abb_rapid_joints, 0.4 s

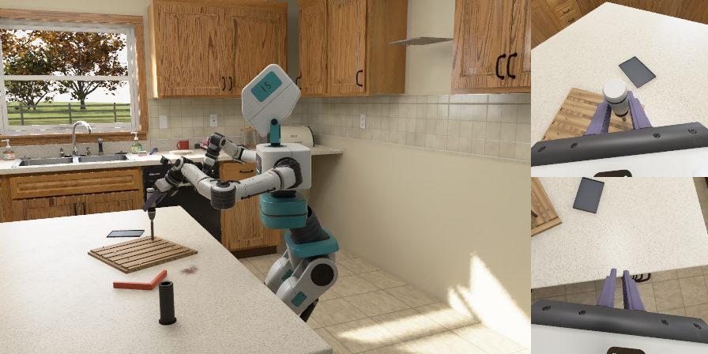R joints 82 67 -59 133 82 -99 -119, 418 -270 170, 41 0 -91, 0 -100 0, 14. L joints 80 34 -71 101 -122 67 37, 614 53 160, 62 -36 -70, -50 -87 0, 32. Torso joints 243. Base. Camera 361 2025 594, -12 -98 -16, -99 12 -1
T_ROB_R: MoveAbsJ [82.3,67.5,-58.6,133.0,81.8,-98.8,-118.6], vmax, fine, tool0;
T_ROB_R: g_MoveTo 14.1;
T_ROB_L: MoveAbsJ [79.8,34.3,-70.9,101.3,-122.4,67.0,36.8], vmax, fine, tool0;
T_ROB_L: g_MoveTo 32.3;
Set_torso [243.1];
Set_base [0.0,0.0,0.0];

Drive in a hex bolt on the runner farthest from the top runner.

T_ROB_R: MoveAbsJ [82.3,67.5,-58.6,133.0,81.8,-98.8,-118.7], vmax, fine, tool0;
T_ROB_L: MoveAbsJ [83.3,26.9,-77.0,104.5,-133.2,76.7,42.1], vmax, fine, tool0;
T_ROB_L: g_MoveTo 0.0;
